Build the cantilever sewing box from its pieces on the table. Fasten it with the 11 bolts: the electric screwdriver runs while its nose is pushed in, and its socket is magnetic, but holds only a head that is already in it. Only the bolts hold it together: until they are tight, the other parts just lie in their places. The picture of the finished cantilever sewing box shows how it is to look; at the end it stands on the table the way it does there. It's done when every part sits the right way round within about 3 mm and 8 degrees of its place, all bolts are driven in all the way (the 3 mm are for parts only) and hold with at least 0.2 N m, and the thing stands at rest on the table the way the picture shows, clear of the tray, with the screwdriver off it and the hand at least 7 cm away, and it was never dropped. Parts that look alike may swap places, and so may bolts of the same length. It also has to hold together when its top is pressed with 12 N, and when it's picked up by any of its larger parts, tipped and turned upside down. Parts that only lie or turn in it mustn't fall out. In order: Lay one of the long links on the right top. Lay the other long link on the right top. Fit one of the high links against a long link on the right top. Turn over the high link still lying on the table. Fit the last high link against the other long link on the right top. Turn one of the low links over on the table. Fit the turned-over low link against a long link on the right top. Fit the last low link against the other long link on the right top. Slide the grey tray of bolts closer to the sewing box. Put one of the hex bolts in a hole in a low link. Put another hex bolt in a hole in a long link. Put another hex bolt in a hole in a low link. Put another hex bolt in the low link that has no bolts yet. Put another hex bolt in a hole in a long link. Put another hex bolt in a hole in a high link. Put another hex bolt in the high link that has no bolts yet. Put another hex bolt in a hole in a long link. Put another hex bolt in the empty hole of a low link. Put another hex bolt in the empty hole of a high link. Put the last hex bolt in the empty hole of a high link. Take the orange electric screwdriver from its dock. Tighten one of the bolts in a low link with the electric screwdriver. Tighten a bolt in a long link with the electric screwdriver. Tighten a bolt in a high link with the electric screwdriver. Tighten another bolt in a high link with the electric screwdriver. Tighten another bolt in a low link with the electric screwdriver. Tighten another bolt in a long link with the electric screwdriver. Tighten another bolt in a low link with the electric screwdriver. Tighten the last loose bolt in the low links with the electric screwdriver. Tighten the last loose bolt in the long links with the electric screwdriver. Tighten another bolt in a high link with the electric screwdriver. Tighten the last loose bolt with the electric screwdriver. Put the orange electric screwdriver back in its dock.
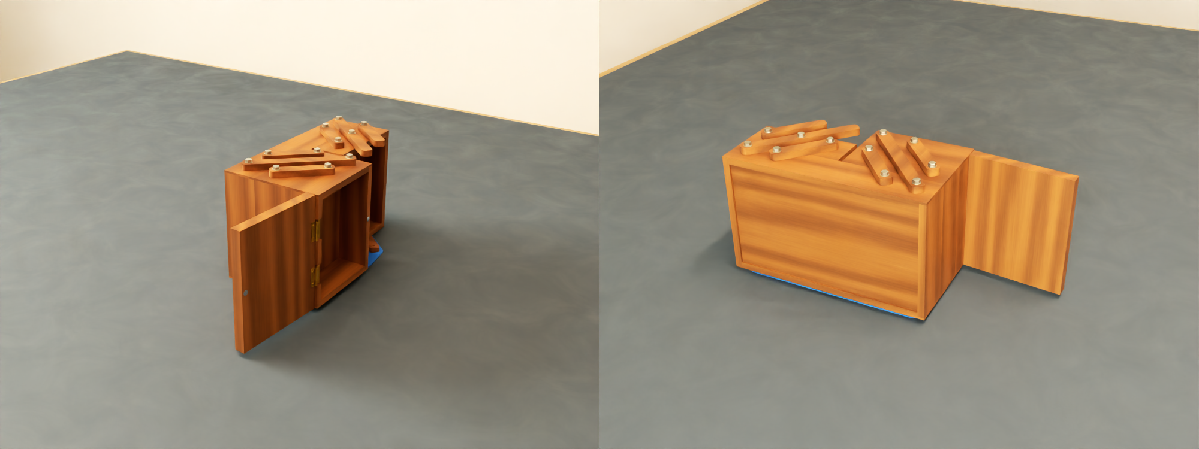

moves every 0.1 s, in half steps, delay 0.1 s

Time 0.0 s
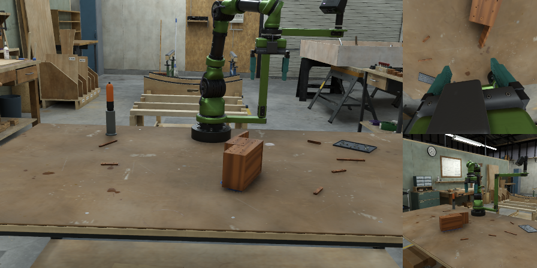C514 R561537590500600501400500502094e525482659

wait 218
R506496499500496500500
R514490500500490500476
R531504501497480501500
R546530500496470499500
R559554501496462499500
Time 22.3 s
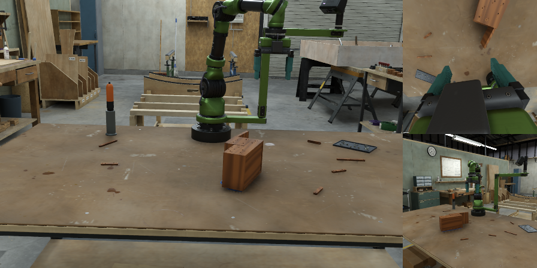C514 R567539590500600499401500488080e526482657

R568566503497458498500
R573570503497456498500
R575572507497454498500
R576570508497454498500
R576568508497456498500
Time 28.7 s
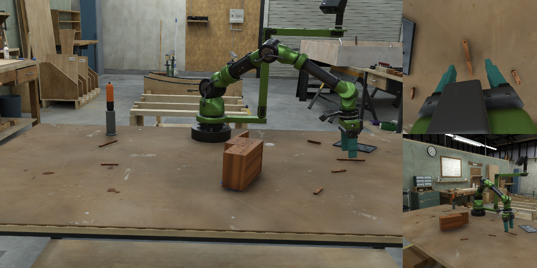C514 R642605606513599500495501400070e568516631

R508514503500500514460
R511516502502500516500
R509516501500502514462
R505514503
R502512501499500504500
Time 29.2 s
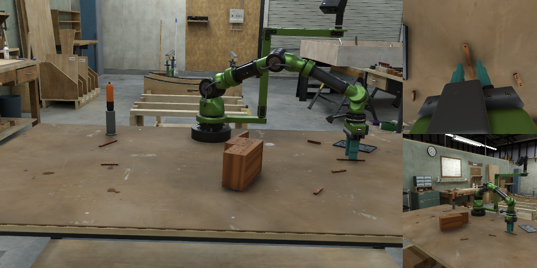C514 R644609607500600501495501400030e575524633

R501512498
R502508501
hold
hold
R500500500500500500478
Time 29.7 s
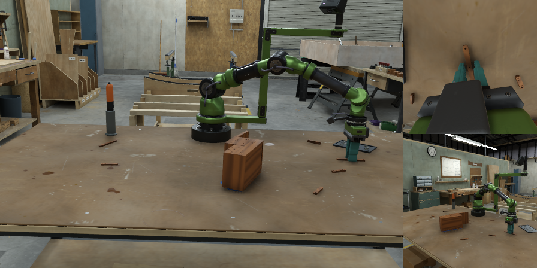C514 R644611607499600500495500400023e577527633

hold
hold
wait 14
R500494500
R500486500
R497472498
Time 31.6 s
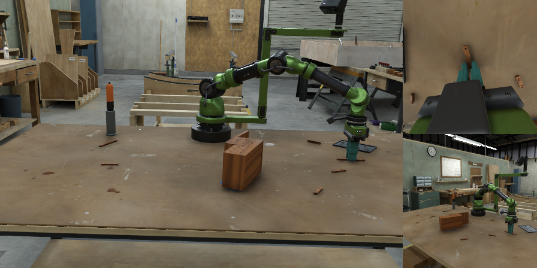C514 R644610607499600500495500400011e577527633

R493458493500502500500
R482446480500506500500
R470440470500510500500
R458432459500514500500
R451426455500516500500
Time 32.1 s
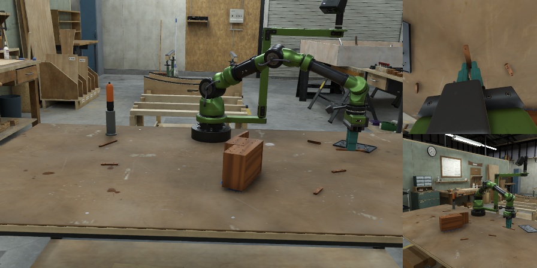C514 R640599603499600500491500400011e573520633

R443426452502518501500
R437430450502518501500
R430440450500520500500
R422450452500522500500
R412464455499524502500
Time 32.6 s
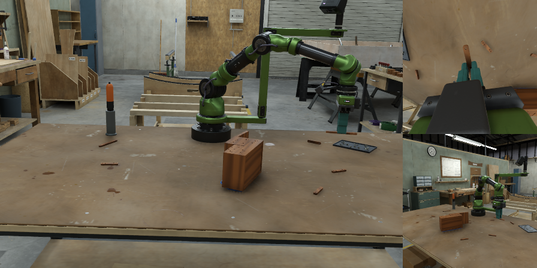C514 R625580590500600501474501403011e561508631

R405474455501524503500
R402484456502524501500
R403488458500526500500
R404494457499526502500
R403498454500526500500
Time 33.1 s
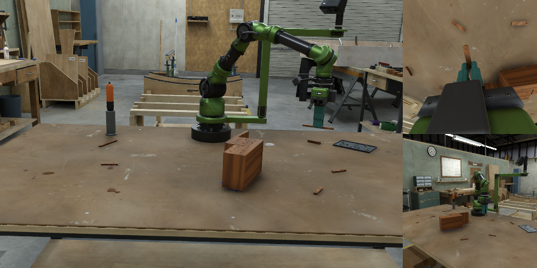C514 R600573579500600501453501412011e546499632

R405500448500528500500
R407498445500528500500
R411500442501528503500
R413500439499528502500
R416504436500528500500
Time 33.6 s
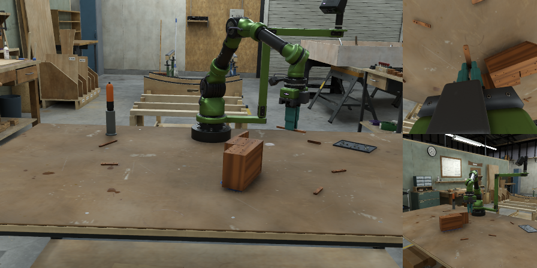C514 R575573565500600501432500427011e537497629

R414504437500528500500
R413506439500526500500
R410506444500526500500
R407508452500526500500
R409506460499524502500
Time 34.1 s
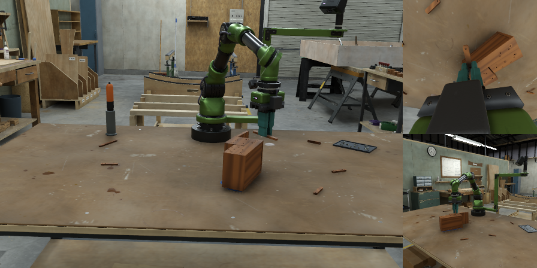C514 R552574548500600501416501446011e530502621

R420508468499522502500
R432512476500518500500
R455518484500512500500
R474522492500506500500
R488514497
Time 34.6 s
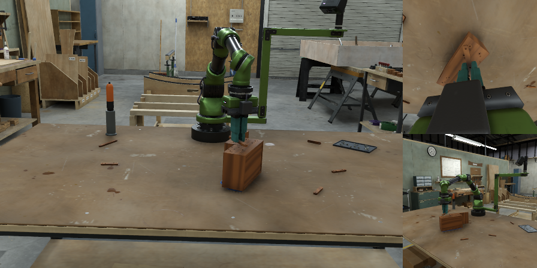C514 R532578540500600501407500462011e524506615

hold
hold
hold
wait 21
R500502500
R499506504500496500500
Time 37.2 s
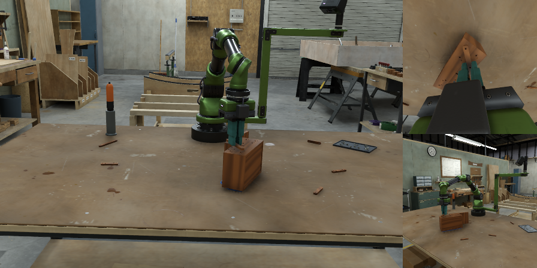C514 R531579540500600501407500463011e523506615

R500510507
R499508504
R499506502500498500500
R500506500
hold
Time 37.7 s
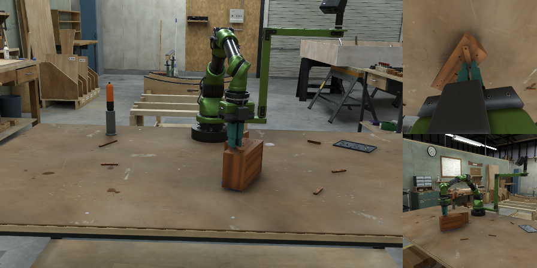C514 R531581541500600501408500460011e523505616

R500504500
R500504500
R500504500
R500504500
R500504500
R500506500
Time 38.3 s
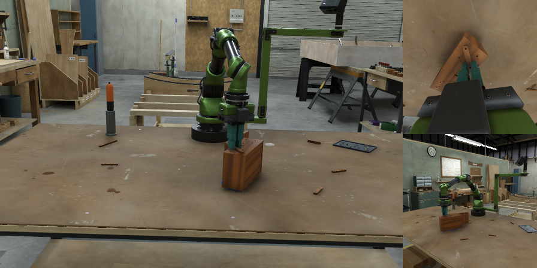C514 R531582541500600501408500460011e523506615

hold
R500506500
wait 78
R500504500
R500502500500500500515
R500500500500500500505
hold
hold
hold
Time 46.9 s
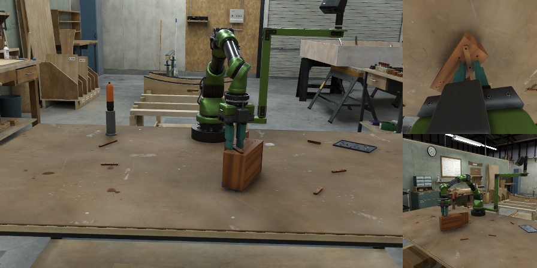C514 R531582541500600501408500460026e523506615

hold
hold
R500494500
R500486500
R493476503500504500500
R482468505500512500540
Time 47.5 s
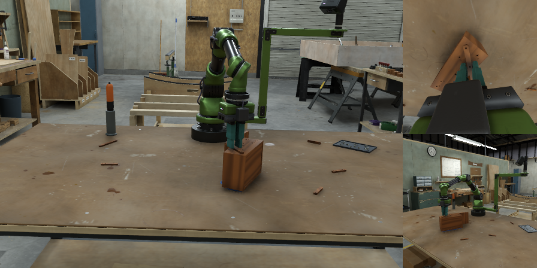C514 R531581541500600501408500461016e523505616

R459472514498528499540
R438482523498542499540
R418492532498556499540
R407496538497566501535
R404496546499570502500
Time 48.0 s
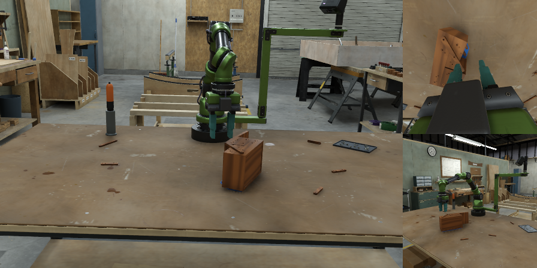C514 R519575546501600500401501490050e519499621

R408494554499570502500
R411494563497570501500
R415496568497572501500
R419496573499572502500
R420494576499574502500
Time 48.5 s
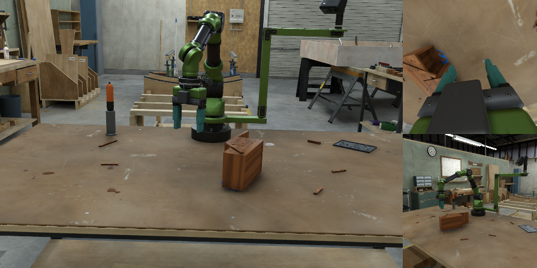C514 R492574562499600497419500558070e514490635

R421494574499576502500
R424496574501576503500
R426498571501578503500
R425498568501580503500
R426500563501580503500
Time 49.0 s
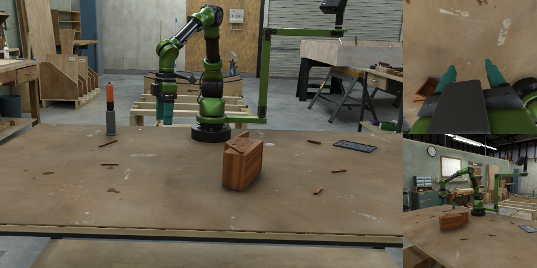C514 R473573580495600498470500595070e513486643

R426500559501578503500
R425502553501578503500
R425502551502578504500
R425502551502578504500
R424506555502580504500
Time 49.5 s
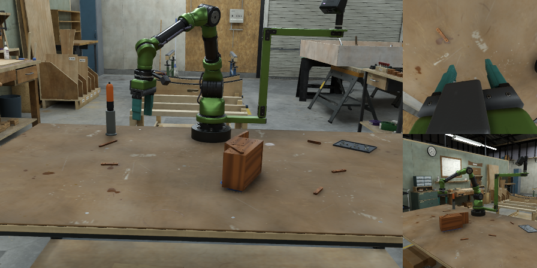C514 R453573595493600503542500591070e509486643

R423512557502580504500
R425516558502578501500
R427524562502578501500
R430536564503578502500
R435550567503574502500
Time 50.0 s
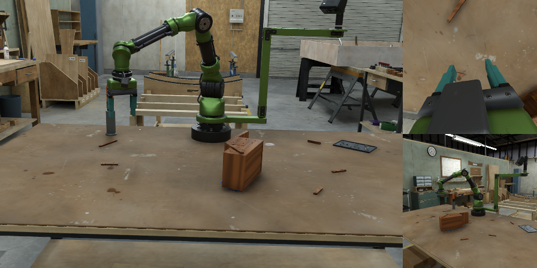C514 R432576610497599509592500539070e501492635

R441558569502570501500
R448564566502566501500
R453570562502560501500
R463568555503552499500
R471558546503544499500
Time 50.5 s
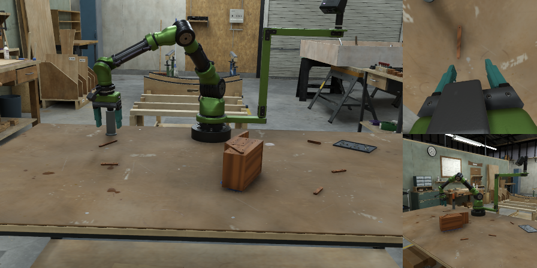C514 R416594630504599512596500471070e483506626

R480548530502530501500
R486540517499516502500
R493526507499506502500
hold
R502502501
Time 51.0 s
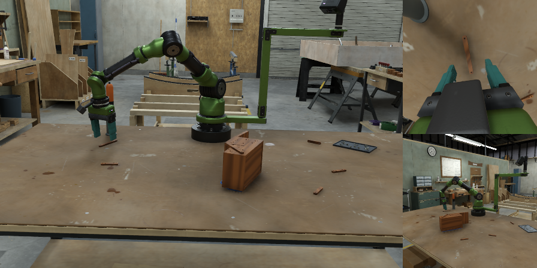C514 R412605636507599512588500452070e477512624

hold
R500500500
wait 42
R500500500500500500460
R502504504496500502460
R505510511489500505460
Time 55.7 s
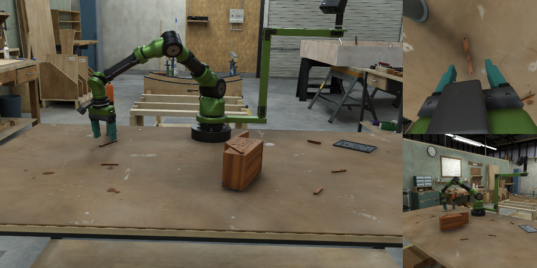C514 R412605636506599511588500453067e478512625

R507514514486500507460
R507516514486500507470
R505516511489500505500
R503516507495500504500
R502512504498500503500
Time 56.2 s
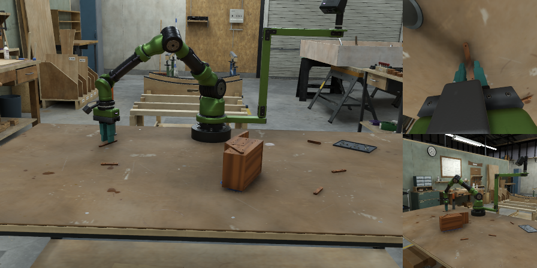C514 R414609639501600501588500453022e477508628

R501510503
R500506500
hold
R500502500
R500500500498500499478
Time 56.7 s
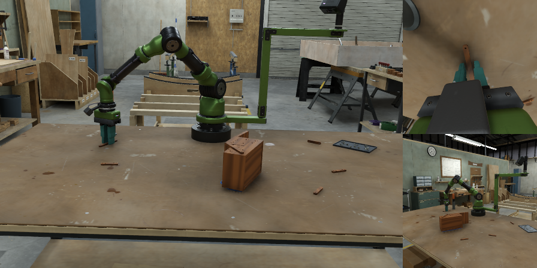C514 R414611640500600500588500453022e477508628

R500500500
hold
hold
hold
hold
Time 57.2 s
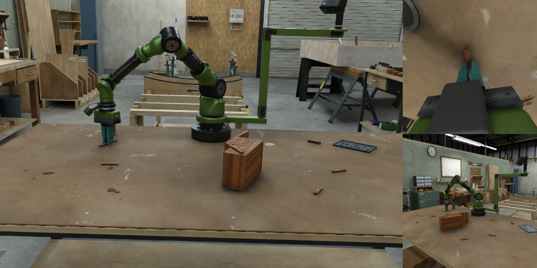C514 R414611640500600500588500453010e476508629

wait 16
R500498500
R500492500
R501482498
R503470495500498500500
R509458487500494500500
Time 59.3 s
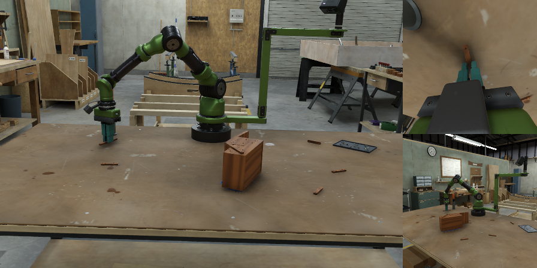C514 R414607639500600500588500453010e478507629

R519448472500486500500
R526440457500478500500
R533434448500474500500
R538430441501470498500
R543430437501466498500
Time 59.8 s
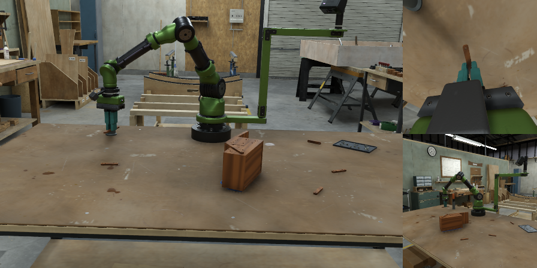C514 R422591628500600500596500472010e491497632

R548434436500464500500
R555442433500462500500
R559452431501460498500
R567462429501456498500
R574472429498454499500
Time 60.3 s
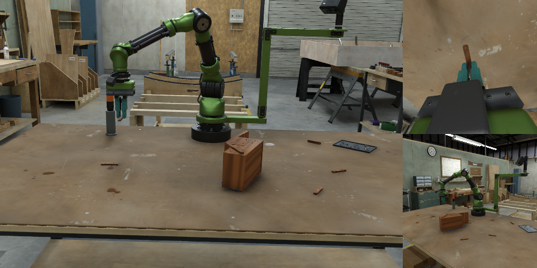C514 R437576609500600500600500508010e504490637

R579482430498454499500
R579488433500454500500
R581494437500452500500
R584498441501452498500
R587500443501452498500
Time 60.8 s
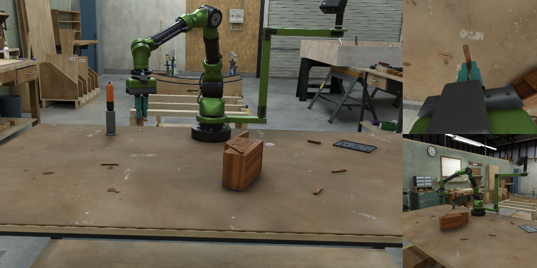C514 R456573593500600500589500546010e511487640

R589500444498452499500
R592500446498450499500
R592500449500450500500
R593500452500452500500
R595502456500454500500
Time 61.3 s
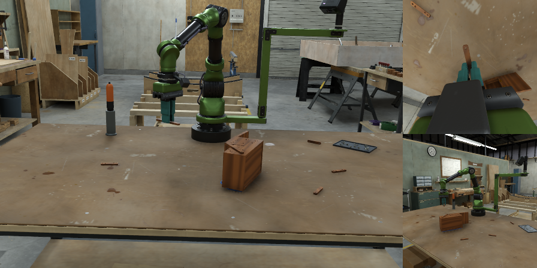C514 R481573579500600500559500581010e517487641

R596502458501454498500
R596504461499454497500
R598506465498454499500
R600506466500454500500
R601504469500454500500
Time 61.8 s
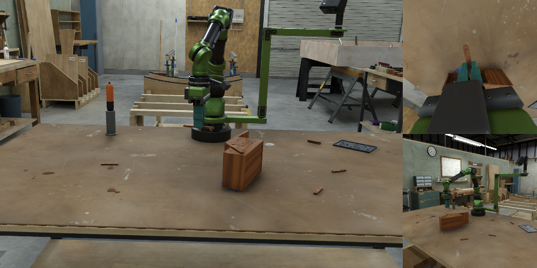C514 R507574569500600500520500598010e523488639

R600504473500456500500
R599504475500458500500
R592504478501462498500
R579508483499468497500
R564512488498474499500
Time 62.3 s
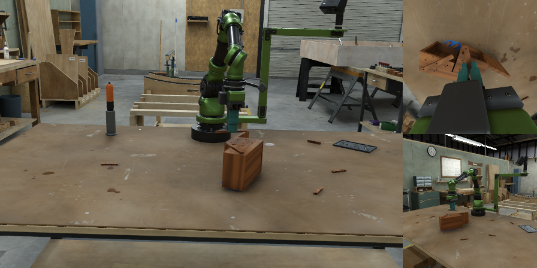C514 R533575562500600501481499598010e530491635

R543518493500484500500
R522520496500492500500
R508512498
hold
hold
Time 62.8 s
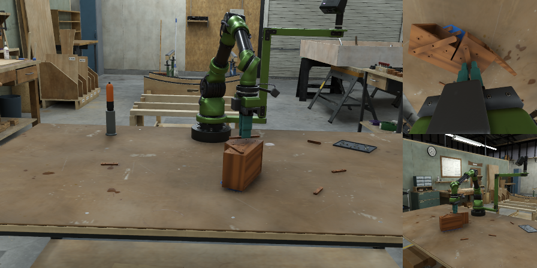C514 R541579561500600501471499596010e533493632

hold
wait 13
R500502500
R500504500
R500508500
R502508501
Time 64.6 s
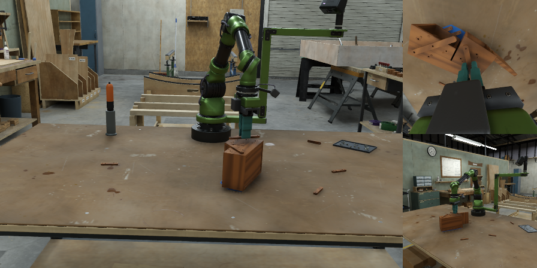C514 R541579561500600501471499596010e533493632

R502508501
R500506500
R500506500
R500504500
R500504500
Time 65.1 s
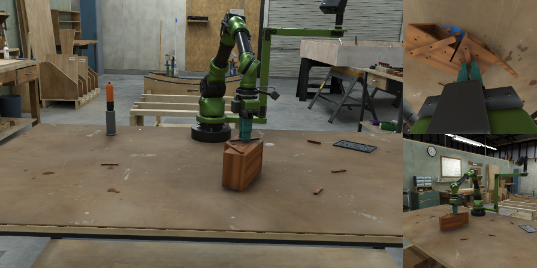C514 R541581561500600501471499596010e533494632

R500504500
R500504500
R500504500
R499504502
R500504500
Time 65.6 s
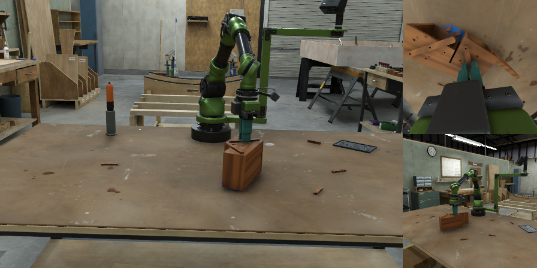C514 R541582561500600501471499596010e533494632

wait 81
R500502500500500500514
R500502500500500500505
hold
hold
hold
hold
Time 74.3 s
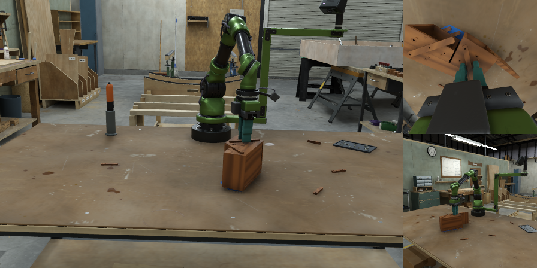C514 R541582560500600500471500596019e534494632

hold
R500494500
R500486500
R504474498500502500500
R512466493501506498540
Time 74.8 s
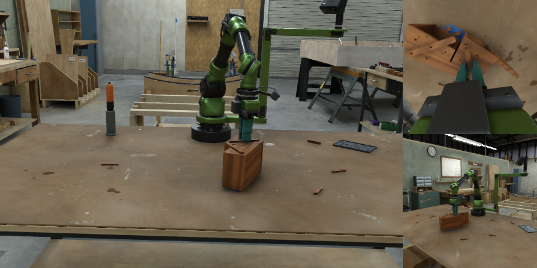C514 R541581560500600501471499596015e533494632

R529468479502516494540
R549476460502528489540
R569486448501540484540
R582492439501546481540
R589496440499548480540
